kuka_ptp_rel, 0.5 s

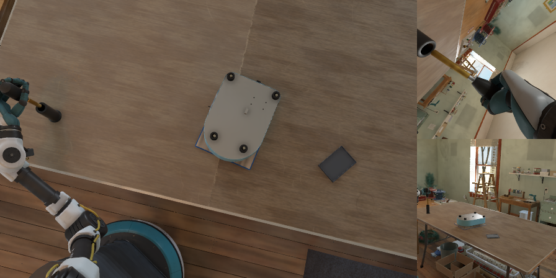R joints 22 7 94 -56 -45 -35, 578 -416 266, 25 -97 -2, 97 25 -2, 0, tips 16 39 122, 21 54 124, 4 47 121, -12 47 119, -27 60 108. Torso joints 319. Base. Camera -63 -526 1259, 13 -14 -98, -73 -68 0

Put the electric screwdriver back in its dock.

PTP_REL {A1 -3.65, A2 0.69, A3 -6.74, A4 -8.59, A5 4.54, A6 12.50}
